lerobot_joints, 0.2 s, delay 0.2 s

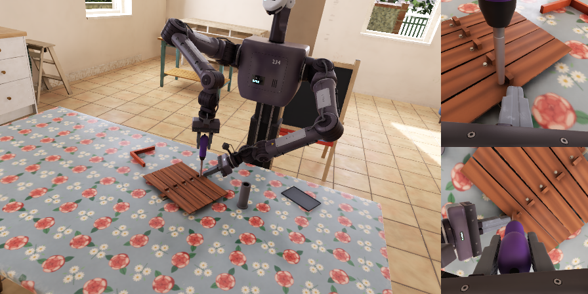R joints 113 33 -126 112 -62 10 -43, 436 -148 181, 0 0 -100, 47 -88 0, 35. L joints 61 21 -121 93 12 -19 -113, 407 -134 29, 35 -75 -56, -91 -42 0, 0. Torso joints 760. Base. Camera 1495 277 781, -84 -28 -46, -37 92 12
{"right_j1.pos": 113.4, "right_j2.pos": 33.0, "right_j3.pos": -126.0, "right_j4.pos": 111.9, "right_j5.pos": -62.2, "right_j6.pos": 9.7, "right_j7.pos": -42.9, "right_grip.pos": 31, "left_j1.pos": 61.1, "left_j2.pos": 21.1, "left_j3.pos": -121.2, "left_j4.pos": 93.3, "left_j5.pos": 12.2, "left_j6.pos": -18.9, "left_j7.pos": -113.1, "left_grip.pos": 0, "t1.pos": 760.0, "forward.pos": 0.0, "left.pos": 0.0, "turn_left.pos": 0.0}

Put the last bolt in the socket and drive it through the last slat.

{"right_j1.pos": 112.7, "right_j2.pos": 33.2, "right_j3.pos": -126.3, "right_j4.pos": 111.8, "right_j5.pos": -61.6, "right_j6.pos": 9.0, "right_j7.pos": -43.2, "right_grip.pos": 0, "left_j1.pos": 61.1, "left_j2.pos": 21.0, "left_j3.pos": -121.2, "left_j4.pos": 93.1, "left_j5.pos": 11.9, "left_j6.pos": -18.8, "left_j7.pos": -112.9, "left_grip.pos": 0, "t1.pos": 759.7, "forward.pos": 0.1, "left.pos": -0.1, "turn_left.pos": 0.0}
